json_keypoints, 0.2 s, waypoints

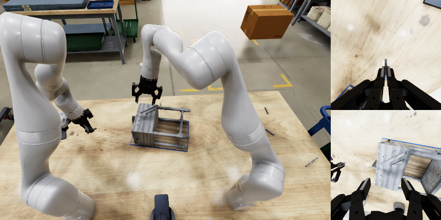R 466 54 229, -12 21 -97, -4 -98 -21, 68. L 419 356 84, 5 -9 -99, 86 52 -1, 4. Camera -84 -5 821, 63 -4 -77, -7 -100 0
{"right": {"points": [480.6, 28.6, 345.4, 468.3, 96.9, 238.1, 464.5, 10.7, 219.9]}, "left": {"points": [413.2, 367.8, 203.8, 429.6, 362.8, 84.4, 408.7, 350.2, 84.6]}}

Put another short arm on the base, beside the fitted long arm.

{"right": {"points": [485.5, 23.4, 363.6, 484.3, 109.5, 269.1, 436.7, 38.9, 246.4]}, "left": {"points": [406.4, 322.6, 261.3, 433.4, 289.4, 148.8, 413.6, 288.6, 146.0]}}
